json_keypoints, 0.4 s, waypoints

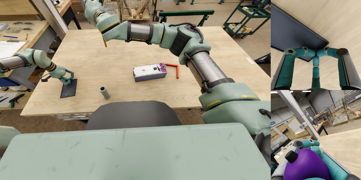R 654 191 393, 86 50 0, 23 -40 -89, 11, tips 0 3 136, -14 -8 57, 19 -12 85. L 516 474 5, 8 -9 -99, 28 96 -6, 6, tips 0 11 131, 9 -5 131, -10 -5 131. Base. Camera 93 0 570, 49 -3 -87, -5 -100 0
{"right": {"points": [550.8, 130.1, 393.2, 650.8, 196.9, 406.8, 657.9, 184.5, 379.0], "thumb": [0.0, 2.6, 136.2], "index": [-13.8, -8.2, 56.8], "middle": [18.6, -12.2, 85.0]}, "left": {"points": [506.4, 485.2, 124.3, 520.0, 486.5, 4.4, 512.8, 461.9, 6.1], "thumb": [0.0, 10.9, 130.7], "index": [9.4, -5.3, 131.2], "middle": [-9.7, -5.1, 131.2]}, "base": [0.0, 0.0, 0.000]}

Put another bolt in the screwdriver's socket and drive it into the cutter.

{"right": {"points": [550.8, 129.3, 393.7, 652.1, 193.9, 401.4, 656.6, 185.9, 383.6], "thumb": [0.0, 4.6, 134.1], "index": [13.2, 12.7, 20.8], "middle": [-21.8, 3.0, 21.1]}, "left": {"points": [503.9, 485.3, 121.5, 518.2, 489.0, 1.4, 509.7, 459.6, 3.4], "thumb": [0.0, 14.7, 134.0], "index": [11.3, -6.7, 132.4], "middle": [-12.0, -6.7, 132.4]}, "base": [0.0, -0.2, 0.000]}
